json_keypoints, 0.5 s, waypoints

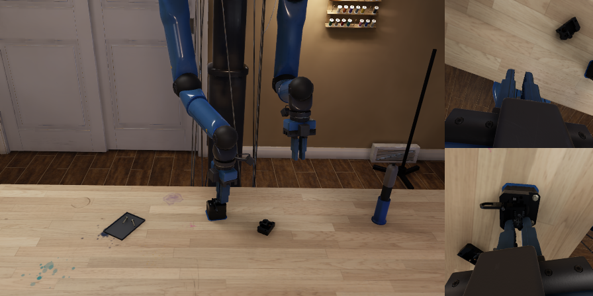R 494 -29 66, 1 -1 -100, -89 -45 -1, 14. L 435 220 197, 21 4 -98, 20 -98 0, 15. Base. Camera 1633 -74 877, -88 3 -48, 2 100 3
{"right": {"points": [492.0, -27.4, 186.1, 508.8, -21.6, 66.3, 478.7, -36.6, 66.1]}, "left": {"points": [409.8, 215.2, 314.1, 438.5, 202.8, 197.0, 431.4, 237.0, 196.8]}, "base": [0.0, 0.0, 0.000]}

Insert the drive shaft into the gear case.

{"right": {"points": [491.6, -27.3, 184.8, 512.9, -18.9, 65.0, 473.0, -38.8, 64.8]}, "left": {"points": [409.4, 215.2, 314.4, 438.1, 202.8, 197.2, 431.0, 237.0, 197.0]}, "base": [-0.1, -0.3, 0.000]}
